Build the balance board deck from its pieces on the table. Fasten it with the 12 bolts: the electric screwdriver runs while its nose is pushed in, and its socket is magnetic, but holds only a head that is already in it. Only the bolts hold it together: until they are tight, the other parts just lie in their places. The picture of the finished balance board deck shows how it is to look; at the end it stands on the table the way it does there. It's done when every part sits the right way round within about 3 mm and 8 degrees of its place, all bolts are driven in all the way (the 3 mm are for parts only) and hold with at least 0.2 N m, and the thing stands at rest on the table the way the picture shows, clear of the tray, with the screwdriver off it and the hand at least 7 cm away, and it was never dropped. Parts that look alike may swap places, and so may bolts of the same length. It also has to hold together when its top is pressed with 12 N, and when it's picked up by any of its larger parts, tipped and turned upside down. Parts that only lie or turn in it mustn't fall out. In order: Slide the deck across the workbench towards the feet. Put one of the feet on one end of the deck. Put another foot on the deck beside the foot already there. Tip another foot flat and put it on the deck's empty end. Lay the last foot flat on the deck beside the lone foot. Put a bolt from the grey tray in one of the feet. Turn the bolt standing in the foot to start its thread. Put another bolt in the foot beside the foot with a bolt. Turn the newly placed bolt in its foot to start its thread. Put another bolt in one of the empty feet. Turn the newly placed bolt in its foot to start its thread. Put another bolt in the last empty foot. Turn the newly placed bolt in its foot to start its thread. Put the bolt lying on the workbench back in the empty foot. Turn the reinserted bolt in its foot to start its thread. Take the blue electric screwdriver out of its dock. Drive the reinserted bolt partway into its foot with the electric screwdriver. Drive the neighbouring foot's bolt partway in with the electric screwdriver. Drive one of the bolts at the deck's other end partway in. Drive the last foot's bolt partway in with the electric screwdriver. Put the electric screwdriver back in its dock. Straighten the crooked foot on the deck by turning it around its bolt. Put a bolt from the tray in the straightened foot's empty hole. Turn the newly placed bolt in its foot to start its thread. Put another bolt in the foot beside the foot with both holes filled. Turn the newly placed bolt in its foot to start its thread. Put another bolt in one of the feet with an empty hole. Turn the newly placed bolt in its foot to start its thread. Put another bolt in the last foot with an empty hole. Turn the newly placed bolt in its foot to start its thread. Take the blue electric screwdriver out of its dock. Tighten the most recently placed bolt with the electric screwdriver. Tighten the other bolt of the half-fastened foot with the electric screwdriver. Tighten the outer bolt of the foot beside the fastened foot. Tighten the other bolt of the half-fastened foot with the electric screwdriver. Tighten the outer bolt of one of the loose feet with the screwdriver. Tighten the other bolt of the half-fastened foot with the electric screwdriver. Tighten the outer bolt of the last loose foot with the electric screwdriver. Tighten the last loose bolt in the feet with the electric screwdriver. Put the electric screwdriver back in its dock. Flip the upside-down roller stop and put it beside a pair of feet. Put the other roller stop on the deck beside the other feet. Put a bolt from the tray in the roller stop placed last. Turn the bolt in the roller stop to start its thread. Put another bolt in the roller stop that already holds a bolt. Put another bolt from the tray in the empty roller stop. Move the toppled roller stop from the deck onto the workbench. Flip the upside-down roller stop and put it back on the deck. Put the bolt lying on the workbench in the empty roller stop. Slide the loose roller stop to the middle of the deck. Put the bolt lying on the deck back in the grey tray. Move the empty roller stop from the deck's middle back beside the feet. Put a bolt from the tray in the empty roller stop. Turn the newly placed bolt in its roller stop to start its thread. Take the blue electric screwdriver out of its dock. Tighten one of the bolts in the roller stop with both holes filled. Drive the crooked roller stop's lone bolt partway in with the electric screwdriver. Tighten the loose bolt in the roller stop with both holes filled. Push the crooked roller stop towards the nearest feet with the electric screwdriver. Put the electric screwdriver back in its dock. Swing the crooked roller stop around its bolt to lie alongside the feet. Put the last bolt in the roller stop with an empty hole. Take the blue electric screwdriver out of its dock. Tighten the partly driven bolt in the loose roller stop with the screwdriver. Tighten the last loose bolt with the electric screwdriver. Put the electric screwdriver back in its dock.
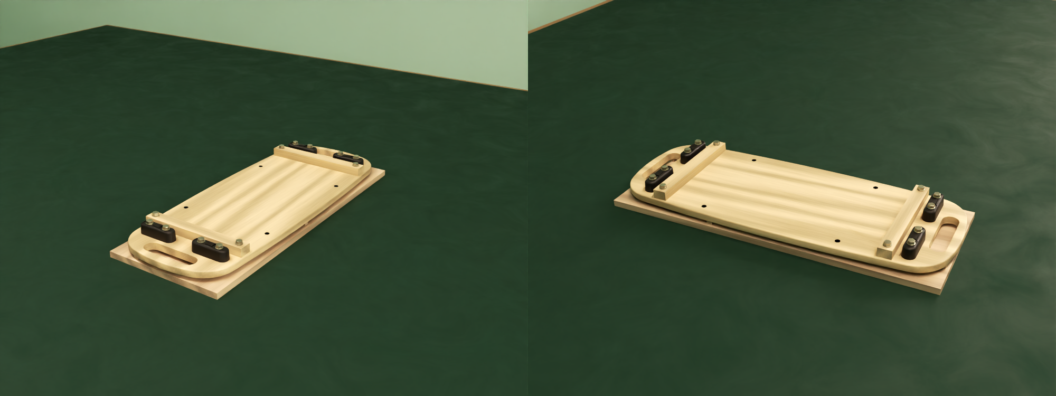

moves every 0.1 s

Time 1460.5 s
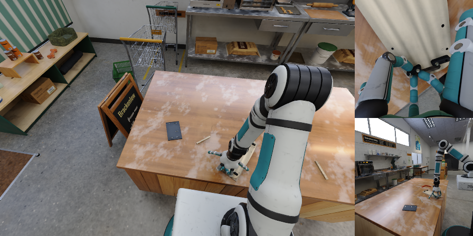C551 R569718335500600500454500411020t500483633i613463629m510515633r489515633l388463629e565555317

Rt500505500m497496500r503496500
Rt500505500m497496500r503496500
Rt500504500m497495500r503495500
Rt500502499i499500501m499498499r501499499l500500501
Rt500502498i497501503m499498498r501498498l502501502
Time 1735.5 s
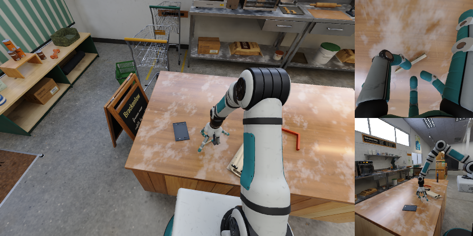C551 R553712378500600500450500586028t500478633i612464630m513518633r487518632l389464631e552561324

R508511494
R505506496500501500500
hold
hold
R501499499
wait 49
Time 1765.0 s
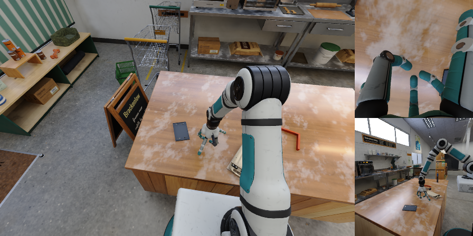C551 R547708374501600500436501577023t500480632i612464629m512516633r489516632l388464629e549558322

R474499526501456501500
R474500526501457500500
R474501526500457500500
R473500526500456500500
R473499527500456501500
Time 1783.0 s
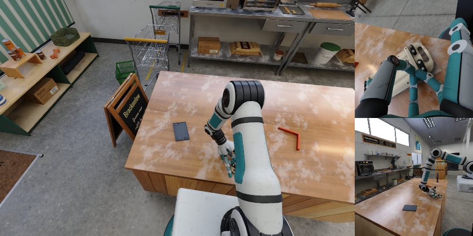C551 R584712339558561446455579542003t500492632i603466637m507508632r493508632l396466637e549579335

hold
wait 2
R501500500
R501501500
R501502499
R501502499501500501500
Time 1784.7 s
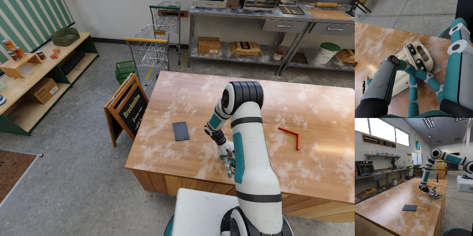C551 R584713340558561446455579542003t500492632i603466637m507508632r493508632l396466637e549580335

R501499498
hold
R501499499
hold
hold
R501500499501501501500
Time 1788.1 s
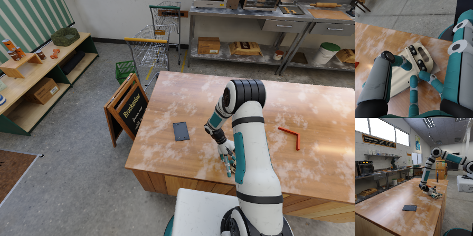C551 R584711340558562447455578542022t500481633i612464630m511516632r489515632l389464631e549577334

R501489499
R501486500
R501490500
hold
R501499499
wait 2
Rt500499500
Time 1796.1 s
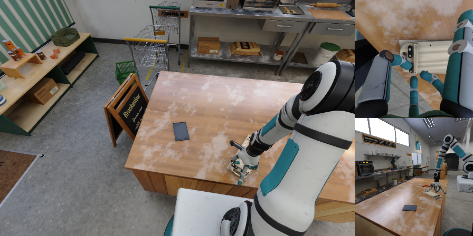C551 R589703334500600500600500493028t500478633i612464630m513518632r487518632l389464631e573545302

R499500499500496500500t500502500i501500499m499499500r501499500l498499498
R498502501499478500500t500505500m497496500r503496500
R497504503499458500500t500505500
R496504504499448500500m497496500r502496500
R496504503498446500500t500505497i501500499m497497498r502497498l500500499
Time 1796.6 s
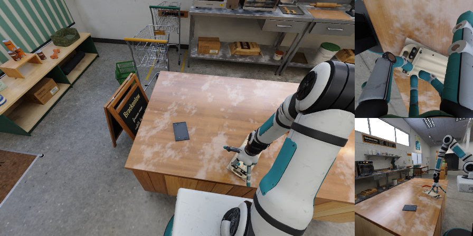C551 R587705335501600499590500544019t500483633i611464631m511514633r490514632l388464630e573546304

R496505503498447500500t500510493i498500502m495493494r505493494l503501502
R496505504498447500500t500500501i503499497m500499500r500500501l498499498
R496505504498446500500t500497503i503499497m501501502r499501502l498499498
R497506504498447501500t500494504i503499497l497499498
R497506504498447501500l497499497
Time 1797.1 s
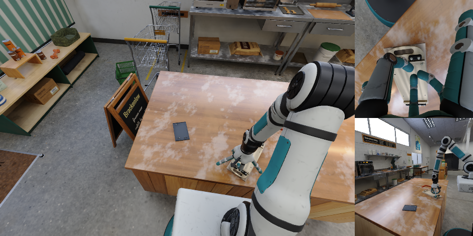C551 R585708338503600497511503599014t500485633i613464629m509512632r491512632l389464631e572549309

R497505503497447501500
R496504503497447501500
R496504504497447502500
R496505504497447502500
R496505503497450502500
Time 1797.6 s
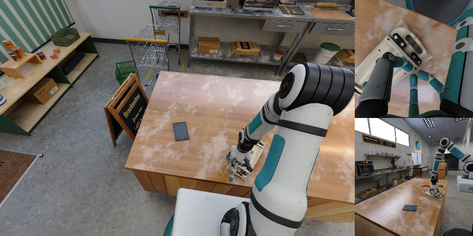C551 R583711340505600495423507563016t500484633i613463629m509513633r491513632l389464631e570552313

R498506502498464501500
R499508500499480501500
R500506499499491500500
hold
hold
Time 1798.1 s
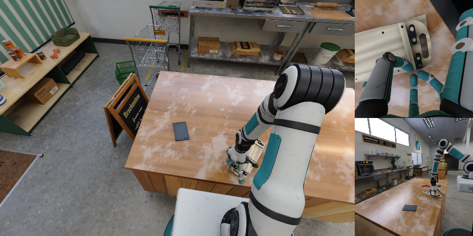C551 R583714341506600494405508530016t500484633i613463629m509513633r491513632l389464631e570555315

hold
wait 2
R500501499
R500502499501500501500
R500503500
R500503499
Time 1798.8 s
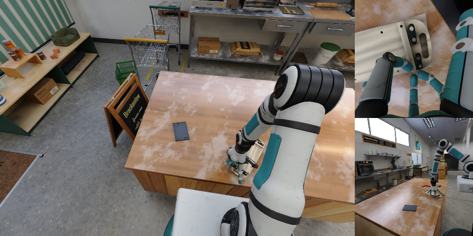C551 R582715341505600495405507530016t500484633i613463629m509513633r491513632l389464631e570555316

R500502499
hold
hold
Rt500502500m499499500r501499500
Rt500505500m497496500r503496500
Rt500505500
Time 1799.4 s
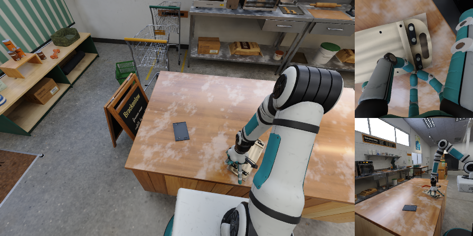C551 R582716341505600494405507530011t500487633i613463629m508511633r492511633l389464631e570556316

Rt500505500m497496500r503496500
Rt500505500m497496500r503496500
Rt500505500m497496500r503496500
Rt500501500r501500500
Rt500501498i498501501m499499498r501500498l499500499
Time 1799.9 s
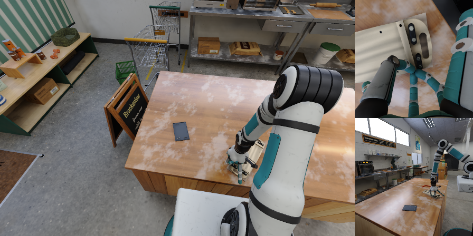C551 R582716341505600494405507530003t500491634i613463629m506508634r494508634l389464631e570556316

Ri497501503
Ri497501503l500501500
Rr501499500
Rt500501500m499499500
Rl499499498
hold
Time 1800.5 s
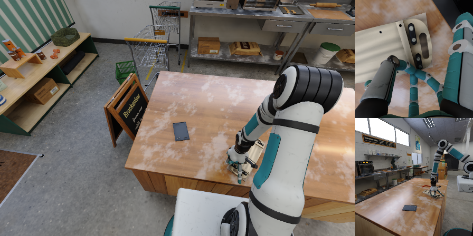C551 R582716341505600494405507530001t500492632i610464632m506507633r495507632l392466634e570556316

hold
R500500500
R500500501500504500500
R500500501501521499500
R500500500502539497500
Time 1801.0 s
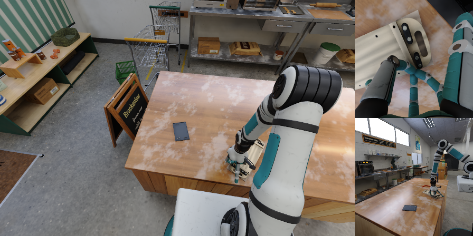C551 R582716341505600494413507550001t500492632i609465632m506507633r494507633l394465635e570556317

R500499499503547497500
R500499499503549497500
R500499499503550497500
R500501498502550497500
R500500499502550497500
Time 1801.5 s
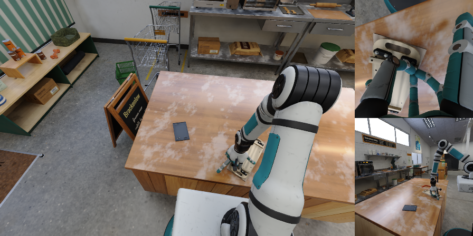C551 R582716341506600494488507599001t500492632i609465632m506506633r495507632l394465635e570556317

R500500499503549497500
R500500499503549497500
R500500499503550497500
R500500499503550497500
R500500499503549497500
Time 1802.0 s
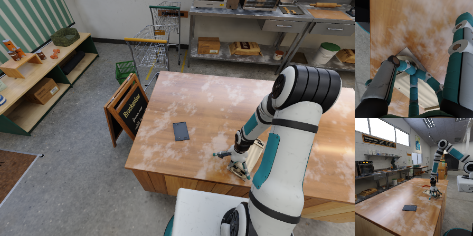C551 R582716341506600494572500569001t500493632i609465632m506506633r495507632l394465635e570556317

R500501500503549497500
R500501500503550497500
R500500499503550497500
R500500499503549497500
R501500500503549497500
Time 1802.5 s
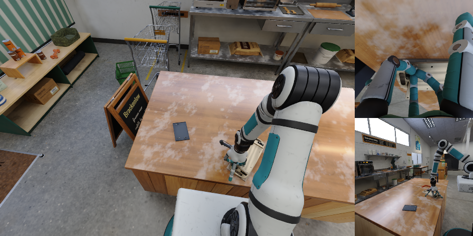C551 R582716341506600494598493484001t500493631i609465632m506507633r495507632l394465635e570556317

R501500500503550497500
R501500500503550497500
R501500500503550497500
R501500500503550497500
R501500500503546497500l496499497
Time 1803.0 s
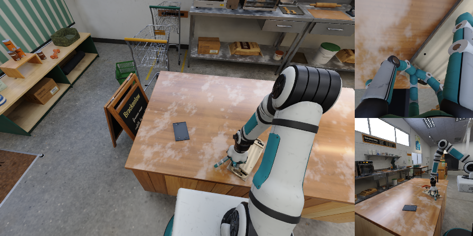C551 R582716342505600494545492411000t500493631i609465632m506506633r495507632l394465635e570556317

R501499500502528498500t500497501i501500499m500502500r499502500l493498494
R501499499501507500500t500492501i502499498m503506500r496506500
R501498499500486501500t500489501i503499497m505509500r494508501l496499497
R501495499498469502500i503499497l498499498
R500490499498459502500
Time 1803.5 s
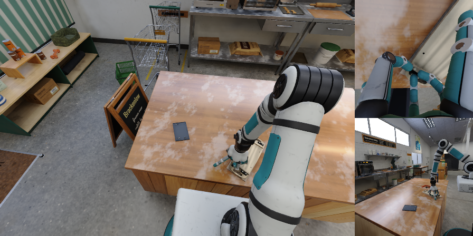C551 R582714342505600494558492419019t500482633i612464630m510514632r490514633l388464630e570555316

R501487498498456503500t500499500m501501500r499501500
R505485493499459503500t500497500m502503500r498503500
R509484488501464504500t500497500m502503500
R512484485502469504500t500497500r498503500
R513485484502472504500
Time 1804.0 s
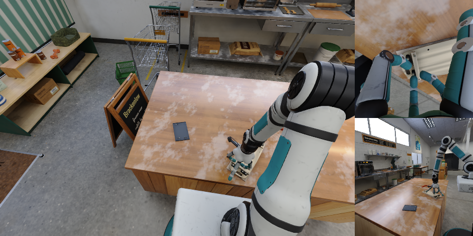C551 R586706337502600498596497474027t500478633i613463629m513517633r487517633l387463629e571548308

R511488486502478503500
R508492491502485502500
R504496495501492501500
hold
hold
hold
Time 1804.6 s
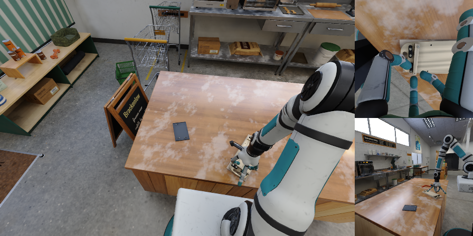C551 R589704334500600500600500493028t500478633i613463629m513518633r487518633l387463629e574545302

hold
hold
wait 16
R499500500500489500500t500504500m498497500r502497500
R497503503499469499500t500506500m497496500r503496500
R496505505499455499500m497496500r503496500
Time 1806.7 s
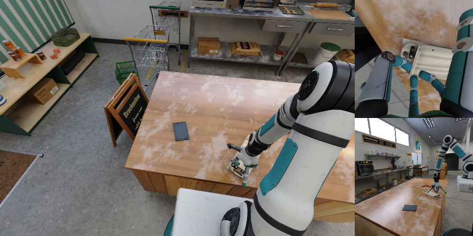C551 R588705335501600499597499523021t500482633i613463629m511515633r489515633l387463629e573546304

R495506505498451500500t500502498i499500501m498498498r502498498
R495506505498451500500t500507494i495501504m495494495r505494495l502501502
R495505505498451500500t500501500i500500501m499499500r501499500l500501500
R495505504498450500500t500499502i501500499
R495505504498450500500l499500499
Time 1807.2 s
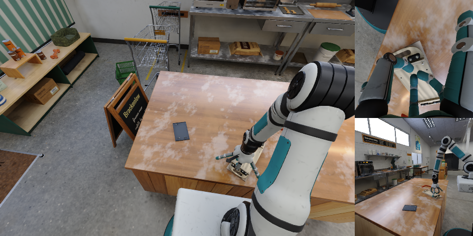C551 R585708338503600497540502592014t500485632i612464630m509512632r491512632l388464630e572549308

R495505505498451501500
R495506505497451501500
R496506505497451501500
R496506505497452501500
R496507504497461501500
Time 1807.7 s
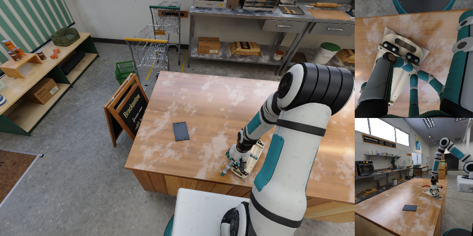C551 R583712341505600495453507588015t500484633i612464629m509513632r491513633l387464629e570552313

R498508502498476501500
R499506501499489501500
hold
R500500499
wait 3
R500500499
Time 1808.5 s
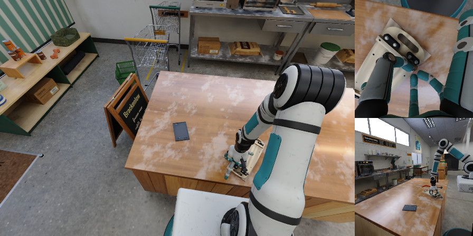C551 R582714341505600494440508579015t500484633i612464629m509513632r491513633l387464629e569554315

R500502498
R501504498
R501504499
R500502499
hold
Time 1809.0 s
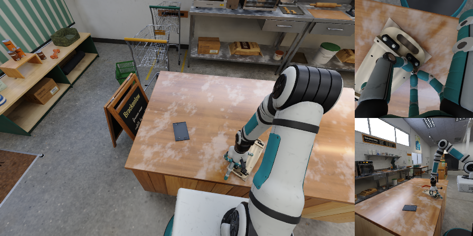C551 R582716341505600494440508579015t500484633i612464629m509513632r491513633l387464629e570556316

hold
Rt500502500m500499500r501499500
Rt500505500m498496500r503496500
Rt500505500
Rt500505500m497496500r503496500
Rt500505500m497496500r503496500
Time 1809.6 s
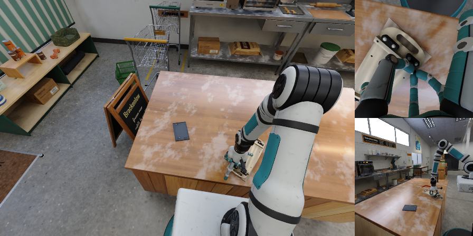C551 R582716341505600494440508579008t500488633i612464629m508510633r493510633l387464629e570556316

Rt500505500m497496500r500500499
Rt500505500m496496500r500500499
Rt500499500m496495502
Rt500500499i499500501m499500499r502498499l501500501
Ri498501502l502500502
